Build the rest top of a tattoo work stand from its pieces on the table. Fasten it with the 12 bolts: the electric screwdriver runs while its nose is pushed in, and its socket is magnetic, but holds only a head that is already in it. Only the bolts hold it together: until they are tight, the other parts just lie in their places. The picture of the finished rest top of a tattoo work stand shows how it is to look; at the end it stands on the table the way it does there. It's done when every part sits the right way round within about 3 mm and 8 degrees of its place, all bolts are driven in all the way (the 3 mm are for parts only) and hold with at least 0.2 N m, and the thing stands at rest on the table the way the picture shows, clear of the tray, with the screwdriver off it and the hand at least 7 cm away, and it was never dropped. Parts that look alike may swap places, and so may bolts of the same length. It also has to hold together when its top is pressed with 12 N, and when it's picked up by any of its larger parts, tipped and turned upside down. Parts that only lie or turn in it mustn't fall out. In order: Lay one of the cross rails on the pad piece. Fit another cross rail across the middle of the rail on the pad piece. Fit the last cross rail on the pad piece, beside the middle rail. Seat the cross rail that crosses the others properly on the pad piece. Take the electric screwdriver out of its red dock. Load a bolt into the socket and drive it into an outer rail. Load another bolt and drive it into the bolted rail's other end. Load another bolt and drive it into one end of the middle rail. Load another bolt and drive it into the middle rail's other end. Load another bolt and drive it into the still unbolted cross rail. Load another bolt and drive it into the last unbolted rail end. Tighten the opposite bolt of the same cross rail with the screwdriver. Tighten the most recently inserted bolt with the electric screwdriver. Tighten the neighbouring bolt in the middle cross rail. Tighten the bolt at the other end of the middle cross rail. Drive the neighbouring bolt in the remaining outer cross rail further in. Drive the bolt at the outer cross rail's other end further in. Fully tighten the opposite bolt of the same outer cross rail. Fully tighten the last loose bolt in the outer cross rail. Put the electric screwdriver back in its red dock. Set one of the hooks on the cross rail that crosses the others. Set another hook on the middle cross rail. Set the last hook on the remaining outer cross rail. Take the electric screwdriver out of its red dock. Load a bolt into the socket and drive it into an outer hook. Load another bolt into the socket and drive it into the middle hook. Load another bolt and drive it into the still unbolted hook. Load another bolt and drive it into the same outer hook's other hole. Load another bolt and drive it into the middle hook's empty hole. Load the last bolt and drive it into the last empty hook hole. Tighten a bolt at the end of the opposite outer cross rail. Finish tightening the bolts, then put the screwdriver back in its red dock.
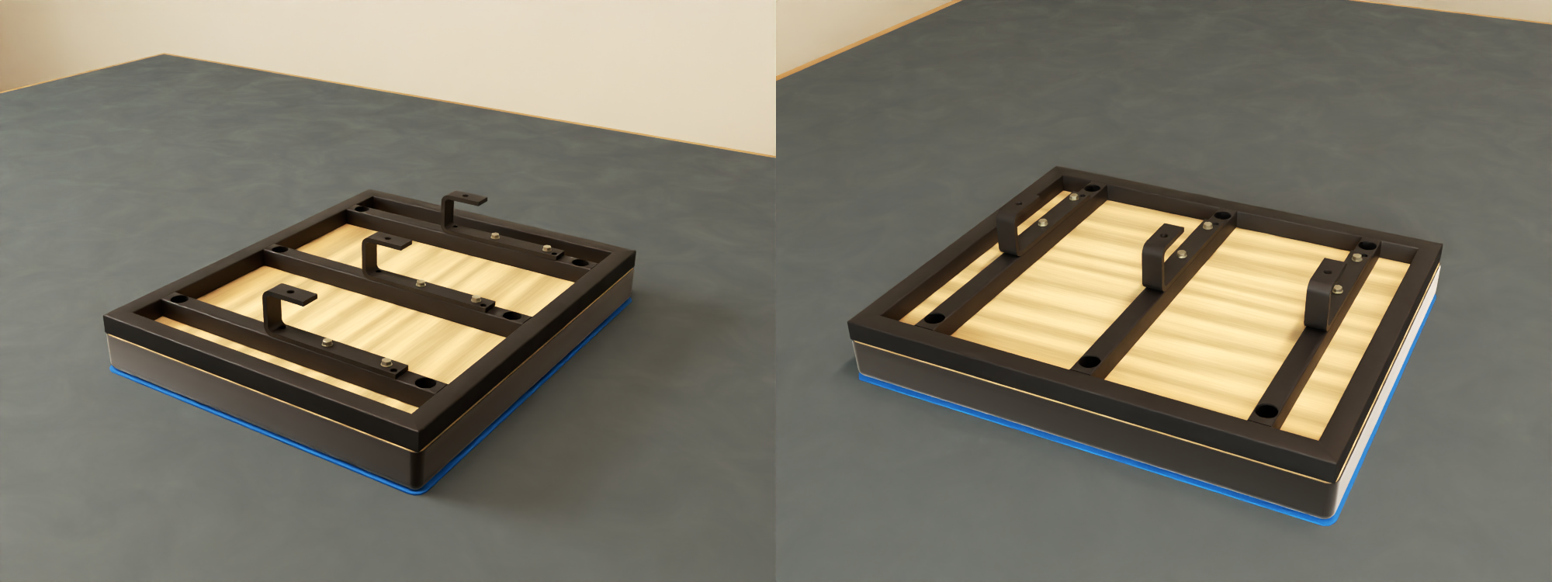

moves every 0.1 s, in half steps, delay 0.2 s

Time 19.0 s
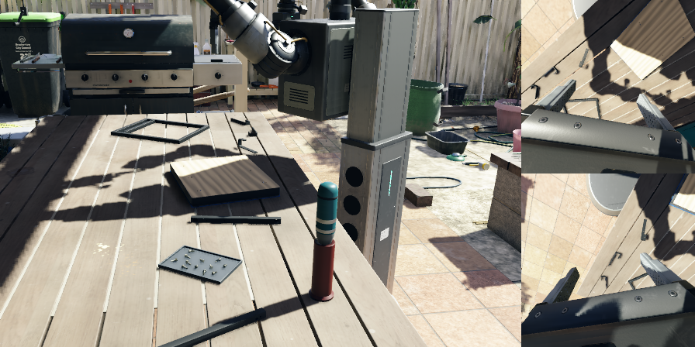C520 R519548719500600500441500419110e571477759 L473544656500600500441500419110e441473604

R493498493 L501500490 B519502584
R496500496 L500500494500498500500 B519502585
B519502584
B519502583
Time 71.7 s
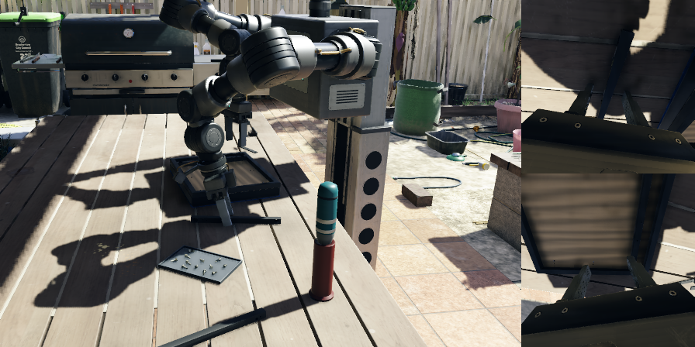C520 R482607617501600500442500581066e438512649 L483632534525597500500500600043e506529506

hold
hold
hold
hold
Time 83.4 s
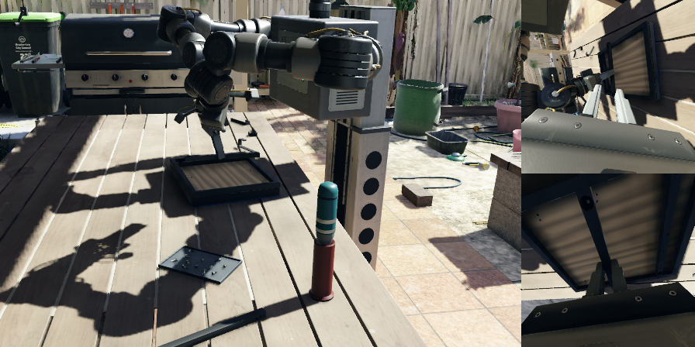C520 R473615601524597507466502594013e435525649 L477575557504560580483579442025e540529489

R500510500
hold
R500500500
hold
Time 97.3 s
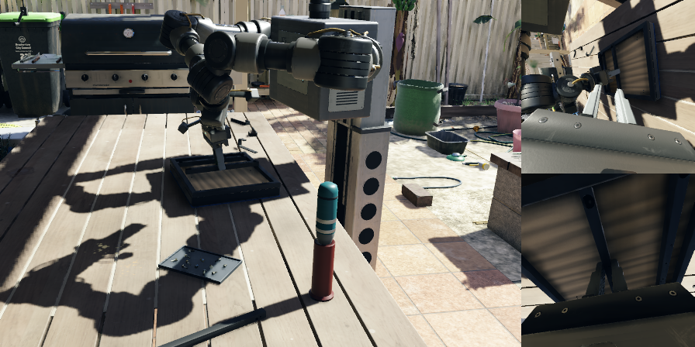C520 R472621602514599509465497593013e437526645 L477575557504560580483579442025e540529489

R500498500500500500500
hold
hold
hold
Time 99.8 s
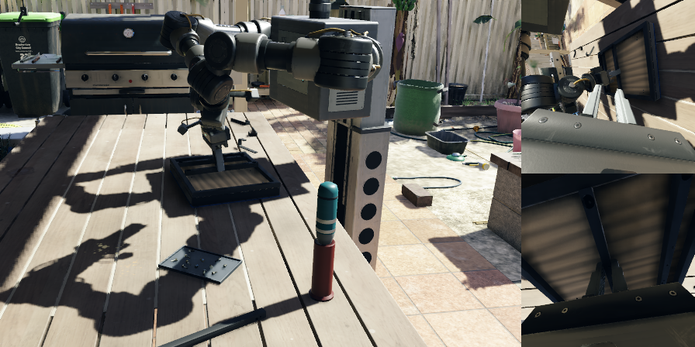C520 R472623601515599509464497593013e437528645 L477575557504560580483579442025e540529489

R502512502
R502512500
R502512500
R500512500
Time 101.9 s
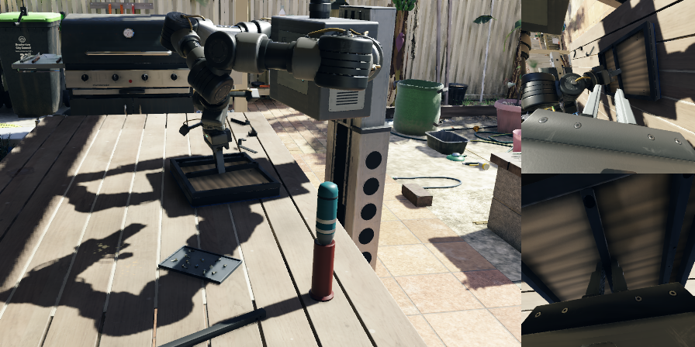C520 R472624602512599508465496593013e438528644 L477575557504560580483579442025e540529489

R498478500499500506500
R498478500499500506500
R498484502
R498494502500500502500
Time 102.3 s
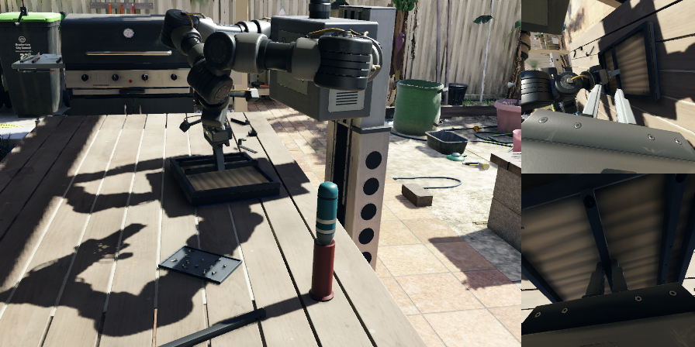C520 R472622601510599508464496593013e438526644 L477575557504560580483580442025e540529489

R498498500
hold
hold
hold
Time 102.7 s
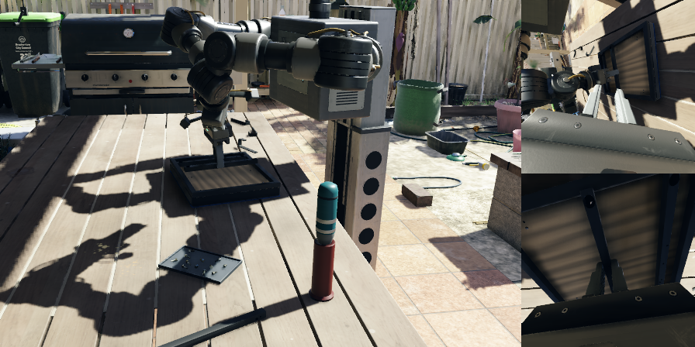C520 R471620601508599508464496593013e438525644 L477575557504560580483579442025e540529489

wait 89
R504502501501498496500
R506504501504498493500
R505510503
R502512502503500497500
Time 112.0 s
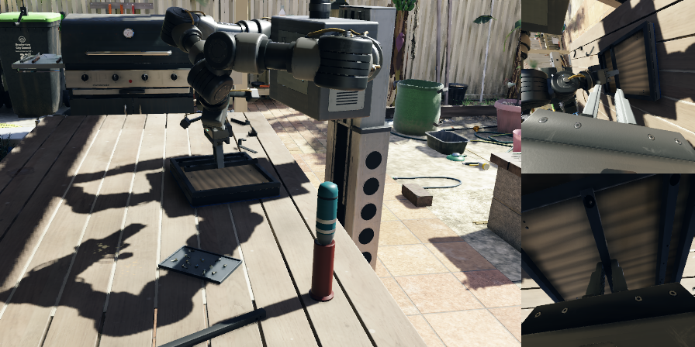C520 R472621601510599508464496593013e438525644 L477575557504560580483579442025e540529489

R496508499
R493502496
hold
R498500500
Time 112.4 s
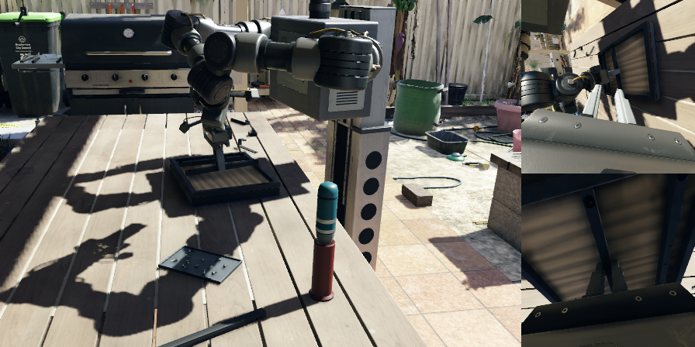C520 R472623602512599510463495593013e438527644 L477575557504560580483579442025e540529489

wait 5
R498498500
R496498499
hold
hold
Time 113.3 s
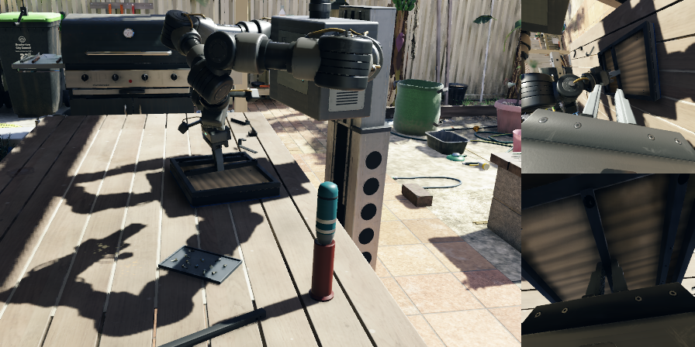C520 R471623601512599510463495593013e438527644 L477575557504560580483579442025e540529489

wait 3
R498500500500500502500
R498502500499500504500
R498504500497500505500
R498506500497500505500
R498508500497500505500
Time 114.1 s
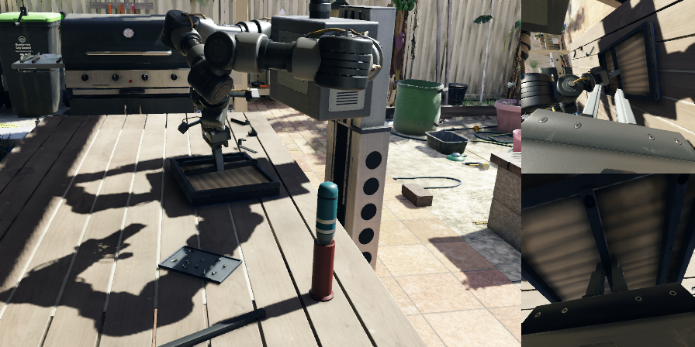C520 R471623601511599510463495593013e438527644 L477575557504560580483579442025e540529489

R498510500
R500510500
R500510500
R500508500
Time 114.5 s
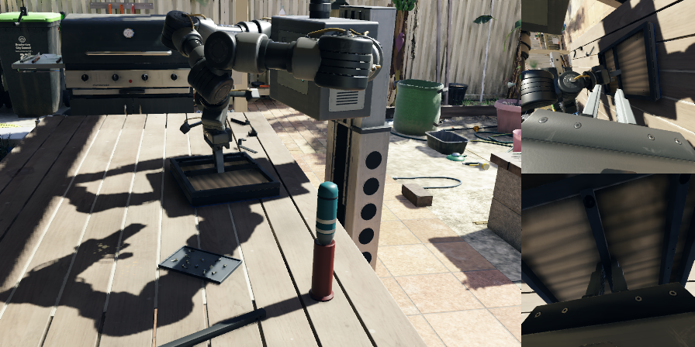C520 R471624601508599508464495593013e439528643 L477575557504560580483579442025e540529489

R500508502
hold
R500504500
R500504500
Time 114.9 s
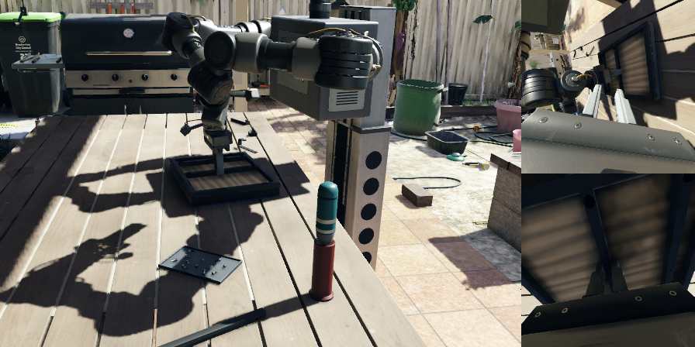C520 R471626601507599508464496593013e439529643 L477575557504560580483579442025e540529489

hold
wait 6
R500502500500500500514
R500502500500500500513
hold
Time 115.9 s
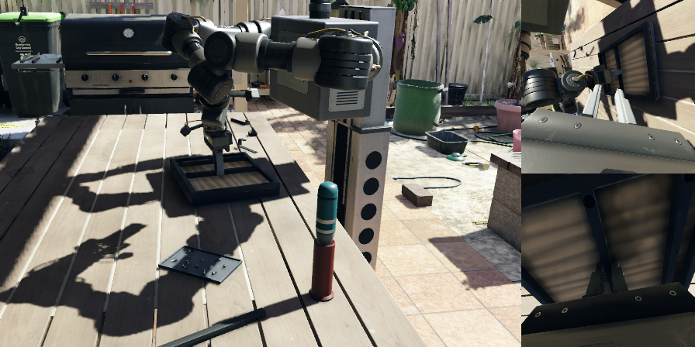C520 R471626601508599508464496593013e439529643 L477575557504560580483579442025e540529489

hold
R500496500
R500490500
R498476500500500500536e502474500
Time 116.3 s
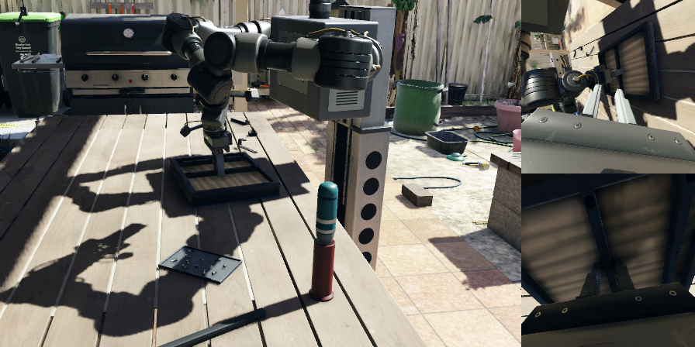C520 R471626601508599508464496593026e439529643 L477575557504560580483579442025e540529489

R497456497
R497438495
R498428498
R498428500
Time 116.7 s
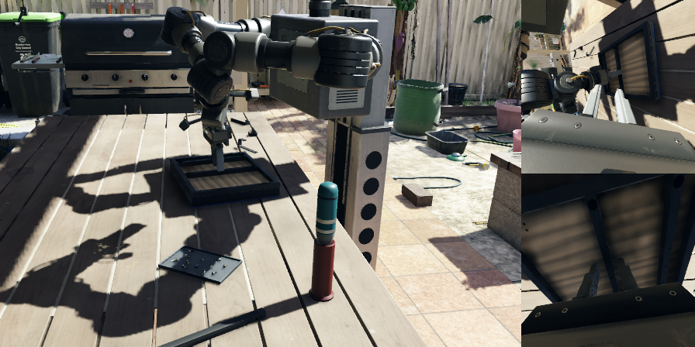C520 R471619601508599508464496593048e439522644 L477575557504560580483580442025e540528489

R498444500
R498466500
R500484500
hold
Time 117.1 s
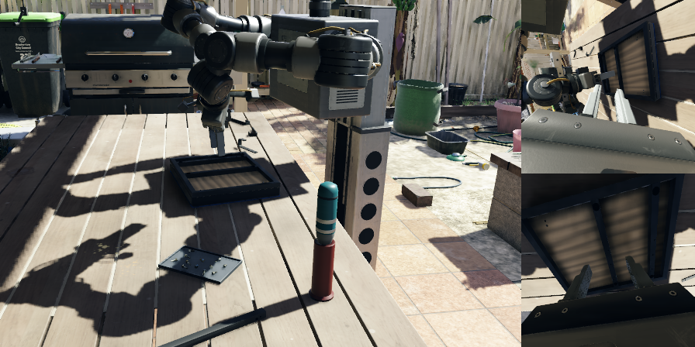C520 R470608600508599508464496593062e439515645 L477575557504560580483580442025e540528489

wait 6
R500500502
hold
hold
R500500500
hold
hold
hold
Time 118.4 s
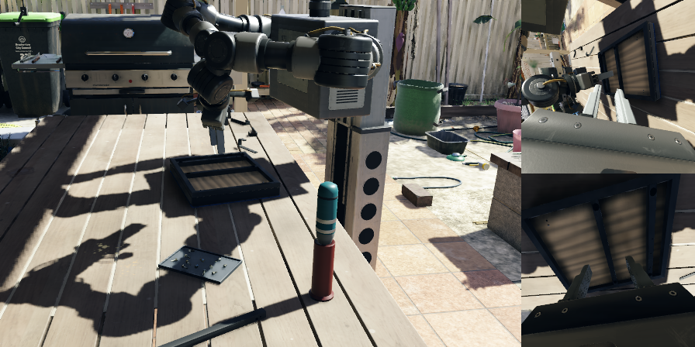C520 R470607601508599508464496593062e439514646 L477575557504560580483579442025e540528489

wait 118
R502500498500498500500 L505500497500498500500 B503500508
R507500487500494500500 L515500489500494500500 B509500525
R517500469500490500500 L531500472500490500500 B514501543
R525500459502488500500 L542502463500488500500 B517501550
R524500468502490501500 L540500470500488500500 B517501547
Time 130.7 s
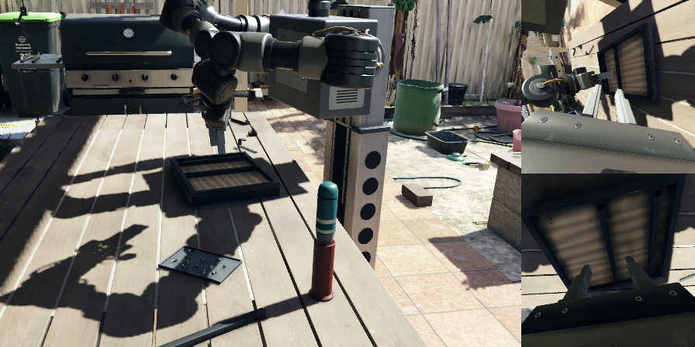C520 R471607595507599508457496590062e439514634 L481575552498560580487579440025e553529486

R510500491 L517498493500496500500 B513500535
R488500515498504499500 L484498515500504500500 B506500517
R471498534498510499500 L458498528498512499500
R470498535498512499500 L455498529498512499500
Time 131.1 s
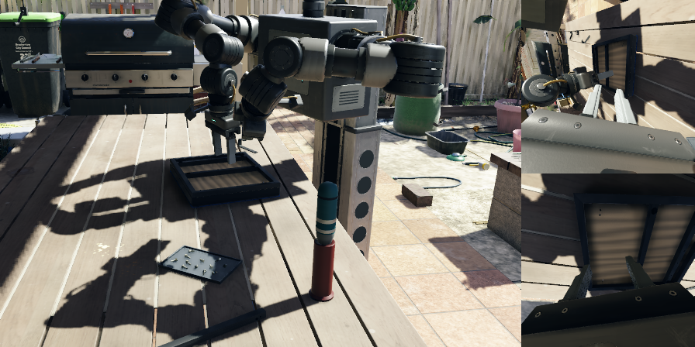C520 R477607577505599511442494581062e439514617 L494576536484559579498580439025e570530484

R482500523500508500500 L468498519500508500500
R494500508 L486500507500504500500
R499500502502502501500
R499500502500502500500 L499500502
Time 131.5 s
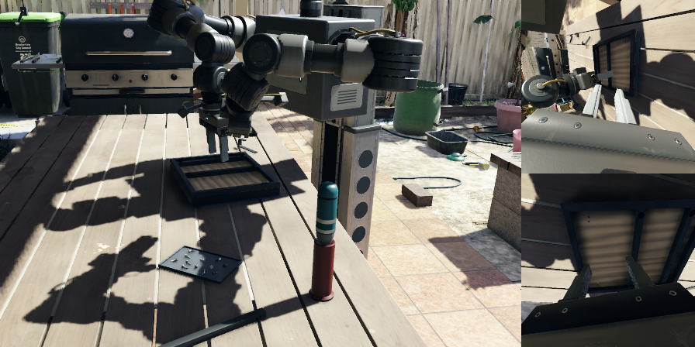C520 R472607582506599509447496585062e434514621 L487575541489560579494579439025e561529484

R498500504 L497500503
R498500504
L497500501
L500500500
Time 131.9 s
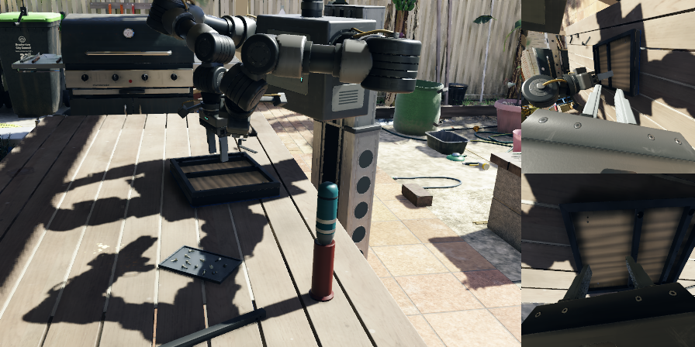C520 R472607583506599509448495585062e434515622 L487575541490560579494579439025e560529485

hold
hold
hold
hold
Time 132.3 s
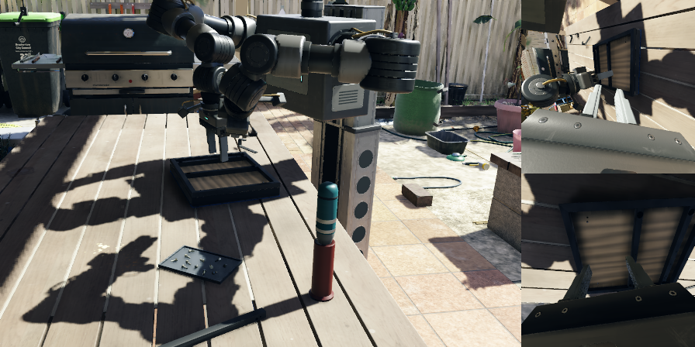C520 R472607582506599509448495585062e434515622 L487575541490560579494579439025e560529485

hold
L502500496
L498500484496498498500
L494502467493496497540
L490504442484492496540
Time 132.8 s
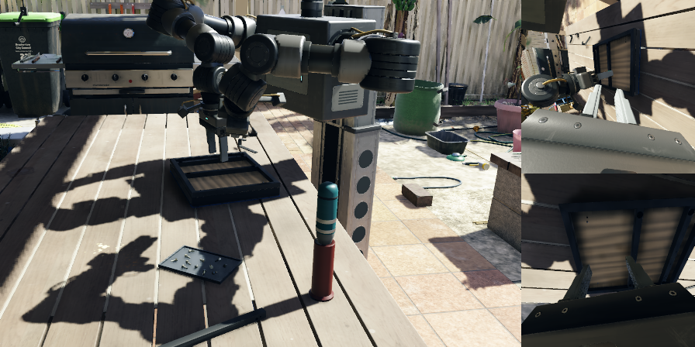C520 R472607583506599509448495585062e434515622 L487576541490560579494579439025e560528485

L488506419479488493540
L487508401475486492540
L487512395473484491534e478450510
L488518389471484492500
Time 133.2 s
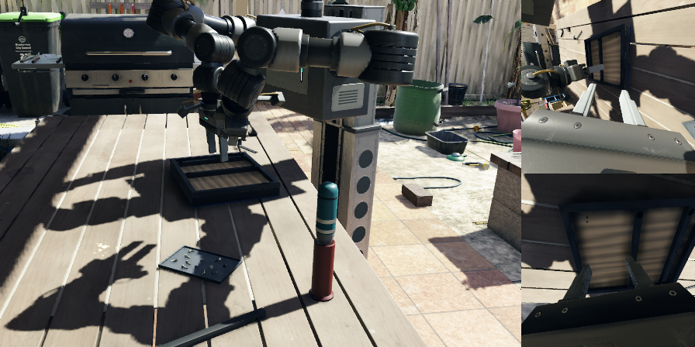C520 R472607583506599509448495585062e434515622 L485576528487569572501572431058e558523485

L487522384469482491500e477446514
L490528388471482492500
L492532388470482494500e476470512
L493538391470482494500
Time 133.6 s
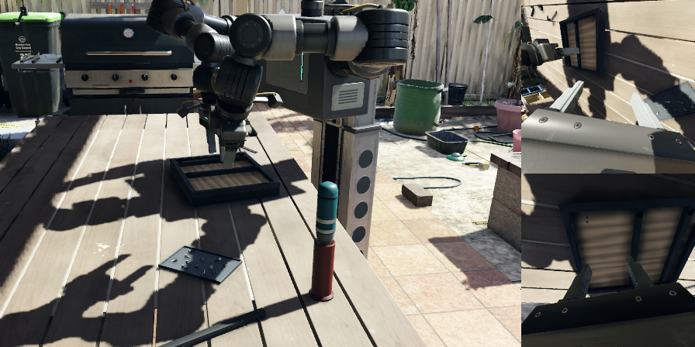C520 R472607583506599509448495585062e434514622 L483579509484580558511560421085e555516487

L494542389470480494500
L496546390472480495500
L500552392471480497500
L501556394471480497500
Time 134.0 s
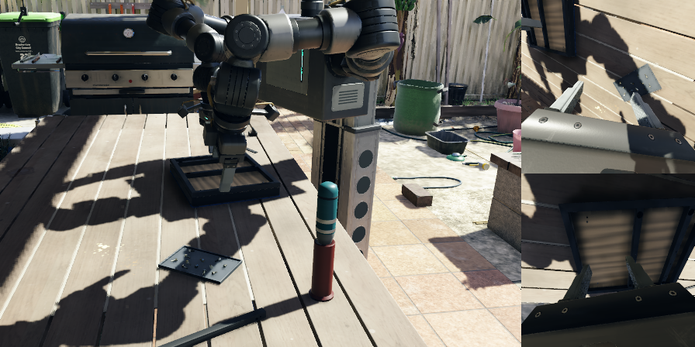C520 R472607583506599509448495585062e434514622 L481587485482591538525542413085e548513489

L503560393470480498500
L505564394470480498500
L507568395470478498500
L509574395470478500500
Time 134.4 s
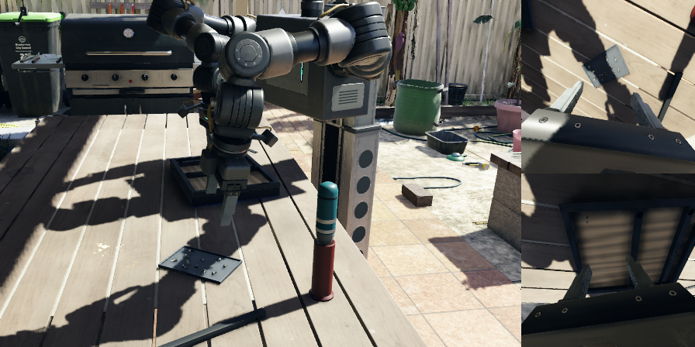C520 R472607583506599509448495585062e434514622 L482598464480596518538525411085e545519488

L508576397471480501500
L508572408473482502500
L509564421478484502500
L508548445484488502500
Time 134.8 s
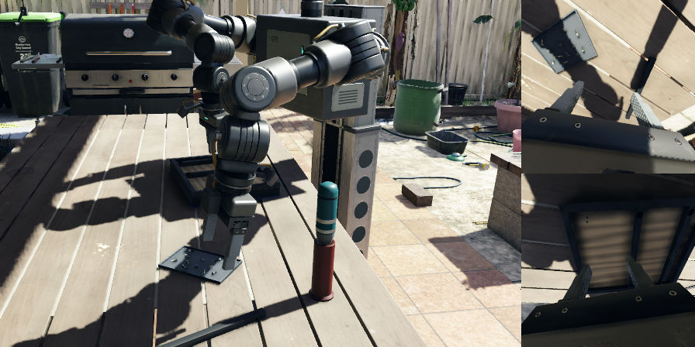C520 R472607583506599509448495585062e434514622 L483610446479598500549510413085e542526488

L506532466488492502500
L501514483
hold
hold
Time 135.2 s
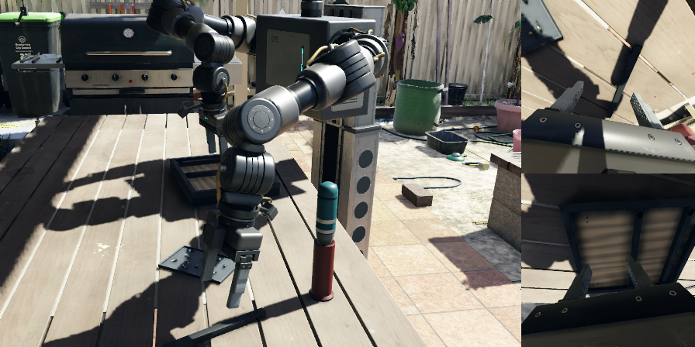C520 R472607582506599509448495585062e434514622 L485621434479597486556501417085e540534488

hold
hold
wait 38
L501502498500500500467
L503506493
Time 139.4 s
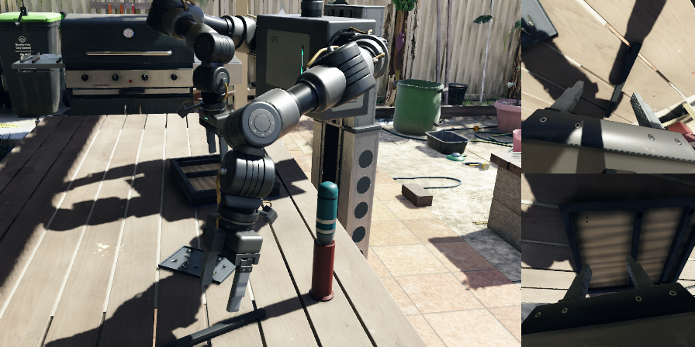C520 R472607583506599509448495585062e434515622 L485621433479597486556500417085e540534488

L504512484
L505518472
L505526467
L502530468497500501500
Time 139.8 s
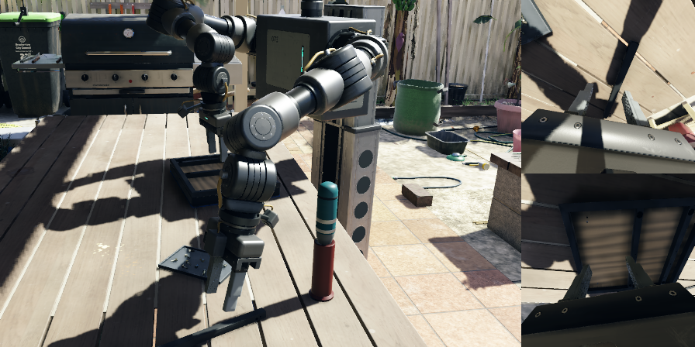C520 R472607583506599509448495585062e434514622 L486623430479597486556500417052e536537489

L498532478
L495532487
L494528493
L494522498
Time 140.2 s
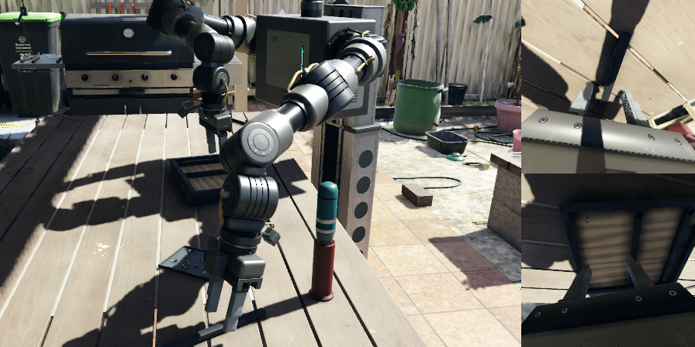C520 R472607582506599509448495585062e434514622 L486629426478596485556500417052e529546493

L496512498
L496506498
hold
L500500500
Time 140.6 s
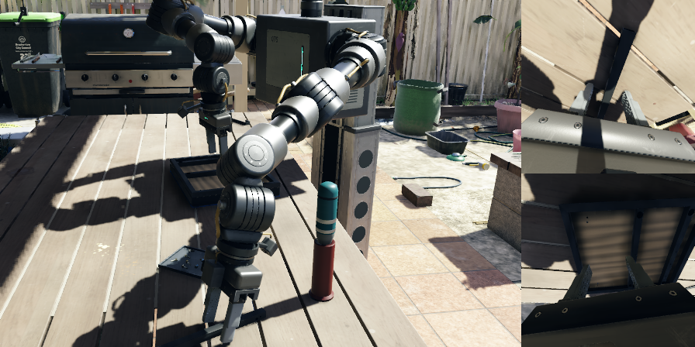C520 R472607583506599509448495585062e434514622 L485632425478596485556500417052e526550495

L499498502500502500460
L500498500500502500460
L500500500500500500460
L500500500500500500461
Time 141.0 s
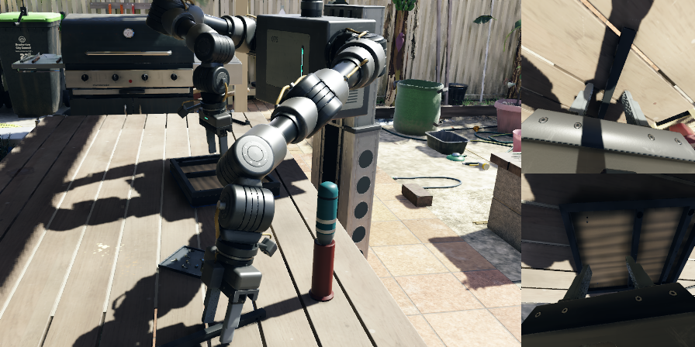C520 R472607583506599509448495585062e434515622 L485632425478596485555500417039e526551495

hold
hold
hold
hold
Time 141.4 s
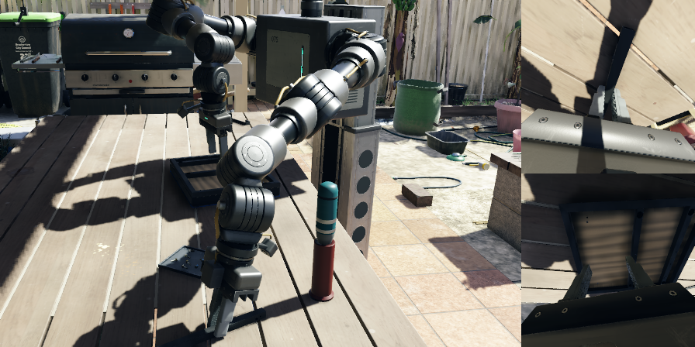C520 R472607583506599509448495585062e434515622 L485632425478596485555500417013e525551495

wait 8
L502494501
L502486501
R500498500497502501500 L500470500
R498494495495504502500 L500454500
R496486490488508502500 L500440506
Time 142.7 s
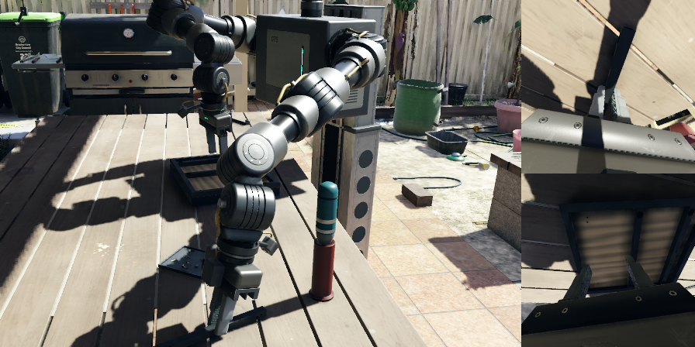C520 R472607582506599509448496585062e434514622 L485630425478596485555500417013e526549494

R492478484481512503500 L497430518503502499500
R490472476474516504500 L495432537505508498500
R490468472470518505500 L491442559508516497500
R487466469466522503500 L488452582510522498500
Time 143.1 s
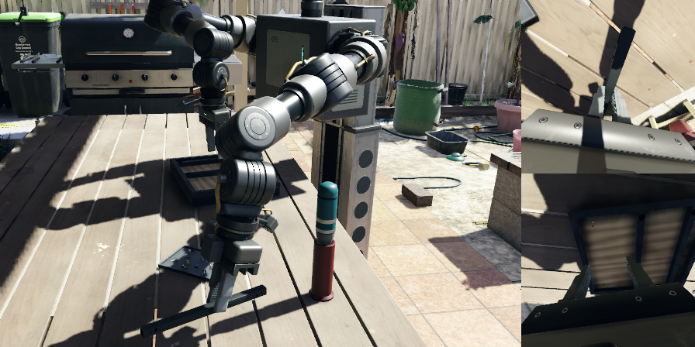C520 R471604580505600500453502588062e432513624 L484619427478597486555500416013e529540492

R488466467464522502500 L484460600514526497500
R486466466465522501500 L483464610514528497500
R488464467465520501500 L480466615516530498500
R487466469463520500500 L480466615515530500500e525466497
